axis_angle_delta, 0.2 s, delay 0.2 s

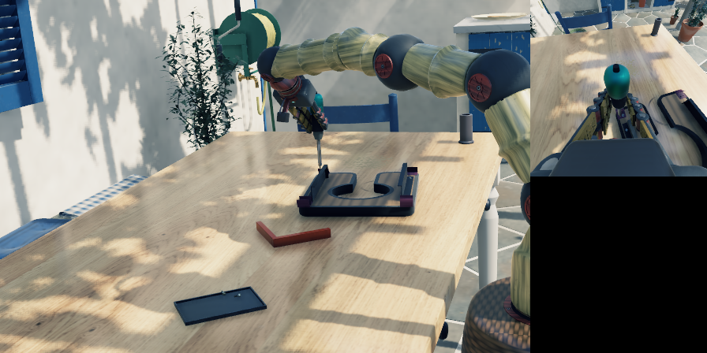R 652 -617 173, -10 -74 -67, -99 13 0, 30. Base. Camera 21 1320 591, 36 -89 -26, -93 -36 -8

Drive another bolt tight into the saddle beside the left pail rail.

position: 0.0 0.1 -1.0; rotation: -0.19 -0.60 0.78 0.1; gripper: 0.0
base: 0.0 0.0 0.0
